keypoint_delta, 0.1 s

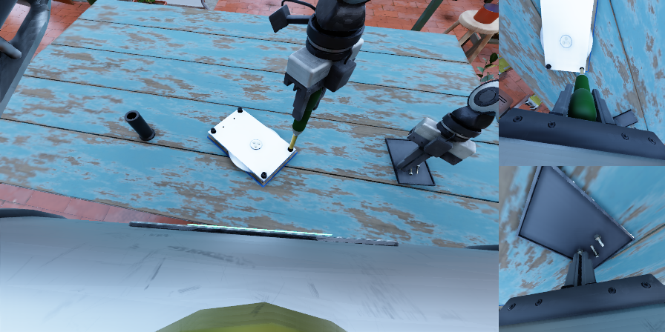R 430 457 224, -21 95 -22, 72 0 -70, 3. L 113 281 267, 2 100 0, 78 -1 62, 34. Base. Head 4 64. Camera 1234, 0 90 44, 100 0 0

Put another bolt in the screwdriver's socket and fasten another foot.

R500501500503500497497500503 L500505500473500479527499521 B500500500
